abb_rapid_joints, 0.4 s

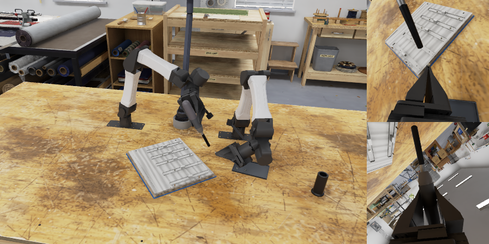R joints 70 14 94 14 150 59, 350 113 219, 96 10 -27, 4 87 48, 31. L joints -13 18 114 59 40 44, 348 211 83, 4 -77 -63, -87 28 -40, 2. Camera 1373 222 798, -86 -14 -49, -17 99 2
T_ROB_R: MoveAbsJ [69.6,14.4,94.0,13.6,149.6,58.5], vmax, fine, tool0;
T_ROB_R: g_MoveTo 31.0;
T_ROB_L: MoveAbsJ [-12.6,18.2,114.3,58.7,40.3,44.4], vmax, fine, tool0;
T_ROB_L: g_MoveTo 2.4;

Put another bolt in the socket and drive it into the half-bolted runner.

T_ROB_R: g_MoveTo 26.6;
T_ROB_L: MoveAbsJ [-10.7,15.2,117.7,55.8,36.9,56.3], vmax, fine, tool0;
T_ROB_L: g_MoveTo 1.6;
